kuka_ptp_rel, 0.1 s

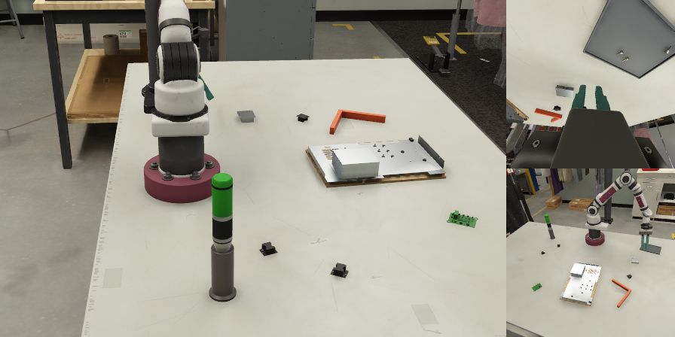R joints -96 41 110 -66 44 -63, 78 410 819, 49 13 -86, -24 97 1, 18. Camera 1 -1324 1496, 11 88 -47, 99 -11 2

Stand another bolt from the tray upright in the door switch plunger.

PTP_REL {A1 -0.97, A2 2.74, A3 -6.03, A4 3.33, A5 5.06, A6 -4.00}
